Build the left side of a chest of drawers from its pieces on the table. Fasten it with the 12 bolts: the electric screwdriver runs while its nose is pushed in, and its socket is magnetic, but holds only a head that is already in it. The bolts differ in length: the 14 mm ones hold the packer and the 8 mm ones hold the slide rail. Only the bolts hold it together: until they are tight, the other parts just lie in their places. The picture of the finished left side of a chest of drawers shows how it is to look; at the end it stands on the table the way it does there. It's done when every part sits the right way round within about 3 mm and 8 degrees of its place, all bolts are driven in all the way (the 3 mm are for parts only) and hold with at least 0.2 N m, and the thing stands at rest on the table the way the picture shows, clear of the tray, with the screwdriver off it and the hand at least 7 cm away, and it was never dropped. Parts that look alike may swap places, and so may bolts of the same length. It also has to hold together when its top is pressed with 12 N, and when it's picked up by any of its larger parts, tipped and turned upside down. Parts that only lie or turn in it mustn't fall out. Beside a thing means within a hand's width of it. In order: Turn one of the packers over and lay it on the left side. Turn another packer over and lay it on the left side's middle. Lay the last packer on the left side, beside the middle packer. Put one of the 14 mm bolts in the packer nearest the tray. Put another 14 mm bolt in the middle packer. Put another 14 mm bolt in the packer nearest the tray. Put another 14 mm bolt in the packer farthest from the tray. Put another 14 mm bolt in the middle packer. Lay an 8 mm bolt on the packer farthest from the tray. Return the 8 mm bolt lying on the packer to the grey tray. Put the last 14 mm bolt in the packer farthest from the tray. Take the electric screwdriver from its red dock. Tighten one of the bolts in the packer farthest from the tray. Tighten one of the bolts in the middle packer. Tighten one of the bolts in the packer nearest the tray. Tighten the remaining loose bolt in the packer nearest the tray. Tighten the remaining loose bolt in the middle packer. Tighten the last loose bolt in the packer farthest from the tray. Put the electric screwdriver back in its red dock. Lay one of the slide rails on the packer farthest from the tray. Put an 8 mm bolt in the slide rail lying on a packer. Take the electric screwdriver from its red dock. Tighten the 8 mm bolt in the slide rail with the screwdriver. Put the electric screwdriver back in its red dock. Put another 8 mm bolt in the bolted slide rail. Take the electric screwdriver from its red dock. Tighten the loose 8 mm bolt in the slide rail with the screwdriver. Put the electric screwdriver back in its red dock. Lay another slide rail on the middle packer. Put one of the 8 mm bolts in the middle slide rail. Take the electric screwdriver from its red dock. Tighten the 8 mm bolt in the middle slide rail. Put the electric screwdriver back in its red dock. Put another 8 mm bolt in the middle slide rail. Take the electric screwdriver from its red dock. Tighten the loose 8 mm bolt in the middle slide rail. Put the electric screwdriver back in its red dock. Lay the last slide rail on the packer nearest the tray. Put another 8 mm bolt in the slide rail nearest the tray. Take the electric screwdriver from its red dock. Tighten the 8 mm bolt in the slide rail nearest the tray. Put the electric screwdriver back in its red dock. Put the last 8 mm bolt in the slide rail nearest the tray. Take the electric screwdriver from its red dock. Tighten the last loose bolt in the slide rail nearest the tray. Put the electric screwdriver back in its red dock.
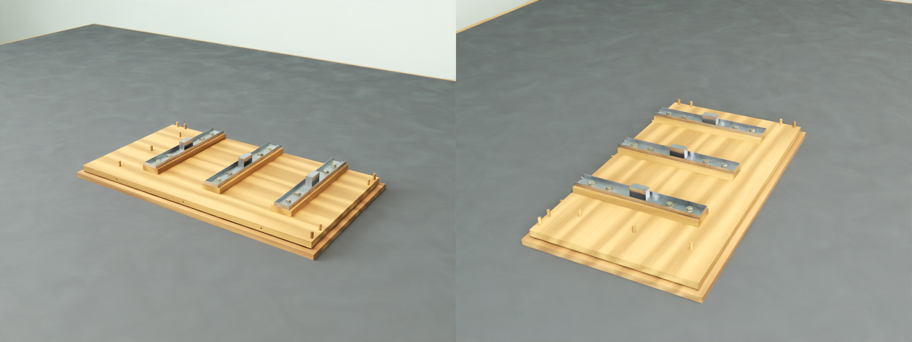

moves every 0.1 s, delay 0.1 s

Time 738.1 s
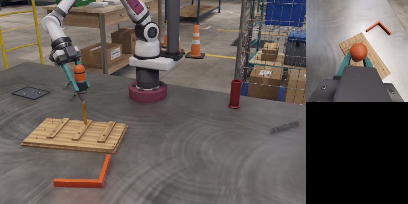C524 R442601499543579457429500429034

hold
hold
R500503500
hold
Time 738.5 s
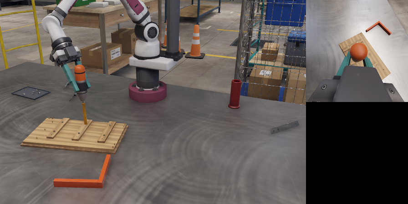C524 R442601499543580457429500429034

R500503501
hold
hold
hold
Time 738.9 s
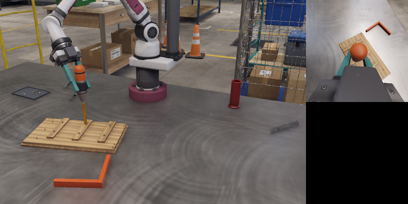C524 R442601499543579457429500429034

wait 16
R500501499501500500500
R499500498502500499500
R497500496504500497500
R494501494505500495500
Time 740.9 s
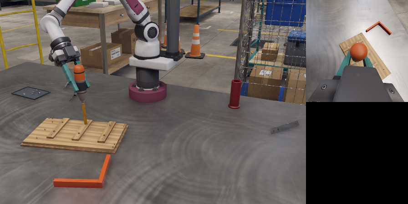C524 R441601498546579461430506429034

R493503493506500494500
R492504492507501494500
R491504492507501493500
R491504492507500493500
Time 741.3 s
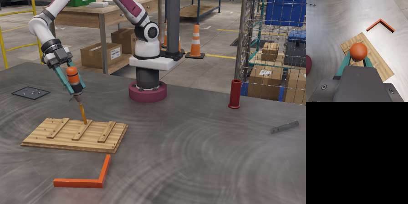C524 R437601495555578469431521430034

R491505491507500493500
R492505491507501494500
R493505492506501494500
R495505494505501495500
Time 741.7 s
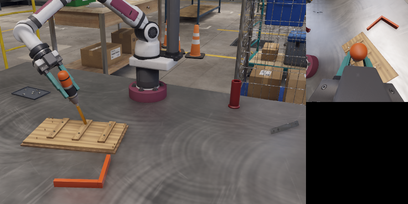C524 R434602491562575476434533433034

R496505495504501496500
R497504496502500497500
R499502498501500499500
R500500499
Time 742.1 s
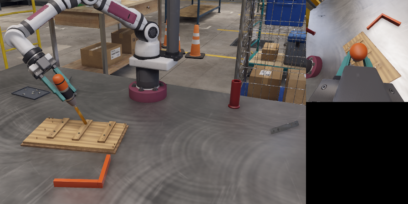C524 R432603490565573480435539435034

R501498499
R501497500
R501495500
R501493500
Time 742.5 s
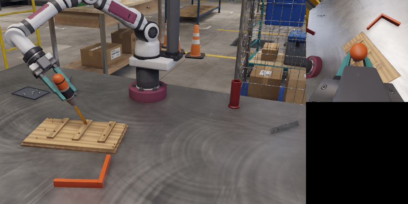C524 R433602490564574479435539435034

R502491500
R504489500499500501500
R510488501497500502500
R517488502495500504500
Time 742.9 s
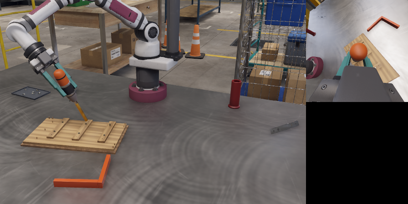C524 R436598490562574477434535434034

R527489503493499507500
R536491504492499509500
R542494505491500510500
R543497506491500510500
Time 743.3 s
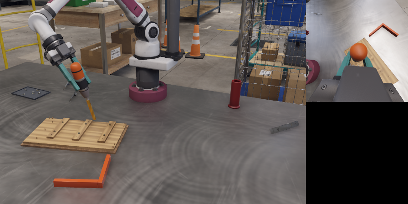C524 R450595491553579468430518431034

R539501506492499509500
R533503505493499507500
R524503505495499505500
R515502504497499503500
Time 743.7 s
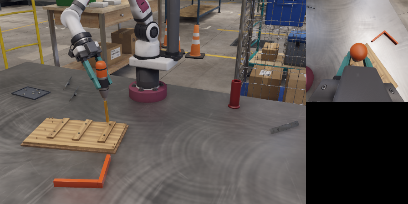C524 R465596494543581459429502429034

R509500502498499502500
R504500501
R501500500
hold
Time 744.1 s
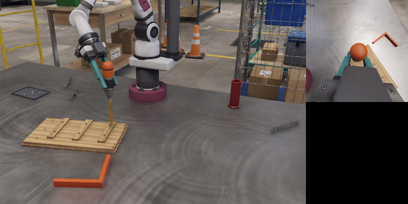C524 R466597494542581458430500429034

hold
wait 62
R499500502
R497501503
R497501503
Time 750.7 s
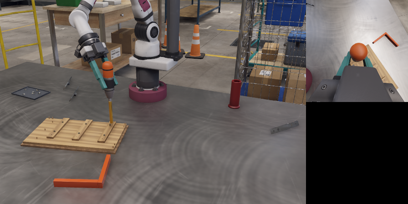C524 R466597494542581458430500429034

R497500503
R497500502
R498501501
R499501501
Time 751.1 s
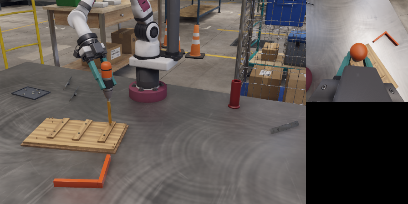C524 R465598495542581458430500429034

hold
R500500500
R500501500
R500501500
R500501501
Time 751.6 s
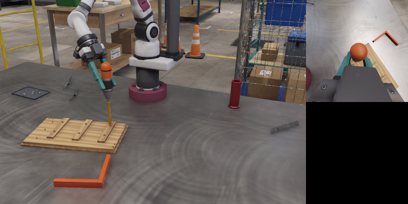C524 R465599495542581458430500429034

R500501501
R500501500
R499501500
R499501500
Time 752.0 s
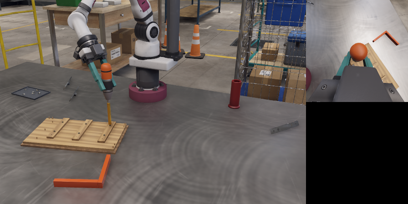C524 R464599495542581458430500429034

R499501500
R499502500
hold
R500503500
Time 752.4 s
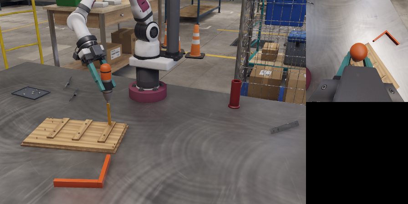C524 R464600496542580458430500429034

hold
R500503499
R500503500
hold
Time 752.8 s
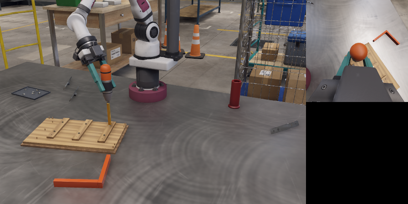C524 R464600495542580458430500429034

hold
hold
R501503500
hold
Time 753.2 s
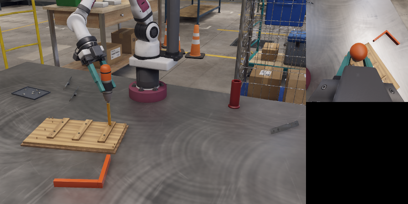C524 R464600496542580458430500429034

R500503500
R500503500
hold
R501503500
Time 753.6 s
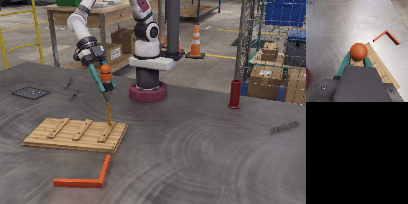C524 R464600496542580458430500429034

hold
hold
R500503500
hold
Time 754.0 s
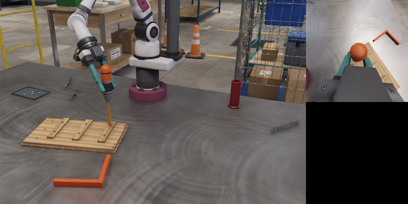C524 R464600496542581458430500429034

hold
R501503500
R500504500
hold
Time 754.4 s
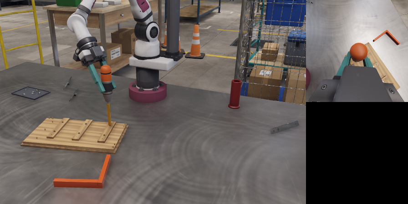C524 R464601496542580458430500429034

hold
R500503499
hold
hold
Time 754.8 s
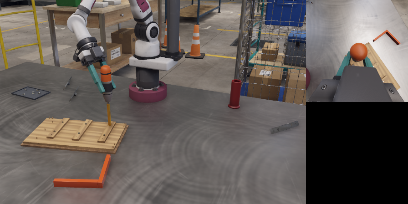C524 R464601495542581459430501429034

R501503500
hold
hold
R500503500
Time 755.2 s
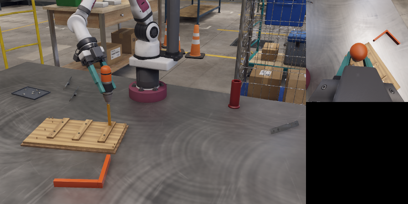C524 R464601495542581458430500429034

hold
hold
hold
R500503500
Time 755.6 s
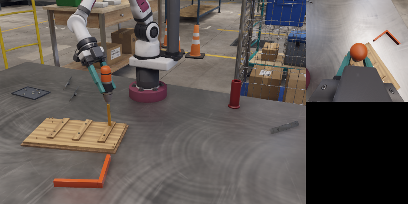C524 R464601495542580458430500429034

hold
R500503500
hold
R499503500
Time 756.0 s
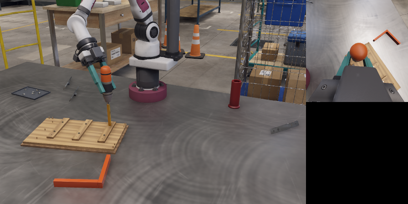C524 R464601495542580458430500429034

hold
hold
R499503500
hold
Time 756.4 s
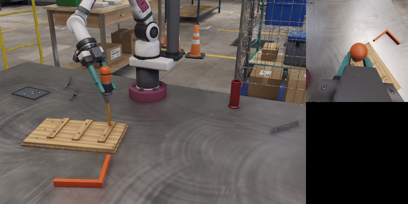C524 R464601495543580458430501429034

hold
R500503500
hold
R500503500
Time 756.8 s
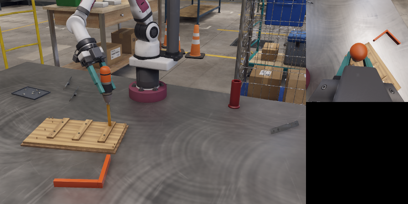C524 R464602495543580458430501429034

hold
R500503500
hold
R500503500
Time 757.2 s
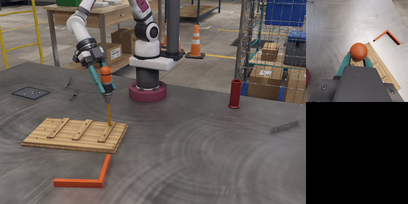C524 R464602495543580458430500429034

hold
hold
hold
hold
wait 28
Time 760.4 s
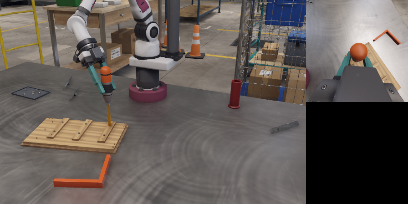C524 R464602495543580458430500429034

hold
hold
hold
hold
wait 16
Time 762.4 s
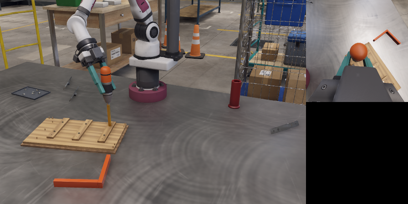C524 R464602495543580458430500429034

hold
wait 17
R499502499501500500500
R498501498502500499500
R497501496503500497500
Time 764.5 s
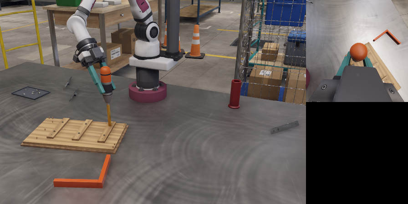C524 R464601495543580459430502429034

R495502495505500496500
R494503492506500495500
R493504491507501494500
R492504491507501493500
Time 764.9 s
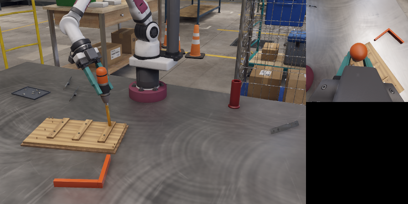C524 R461601492550580467431515429034

R492504491506501493500
R492504491506501493500
R492505491506501493500
R493505492506501494500
